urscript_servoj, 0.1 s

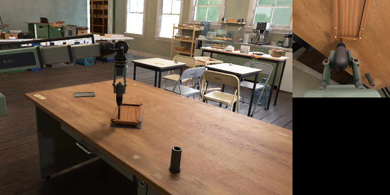R joints 30 98 113 113 0 -98 102, 638 -336 209, 0 0 -100, 74 -67 0, 34. Torso joints 610. Base. Camera -147 -1303 578, 68 66 -31, 71 -70 6
servoj([0.5176, 1.7110, 0.113, 0.113, -0.0012, -1.7138, 1.7860])
rq_move(164)
set_torso([0.610])
set_base([0.000, 0.000, 0.0000])

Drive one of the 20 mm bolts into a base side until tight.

servoj([0.5174, 1.7022, 0.113, 0.113, -0.0017, -1.7110, 1.7866])
rq_move(190)
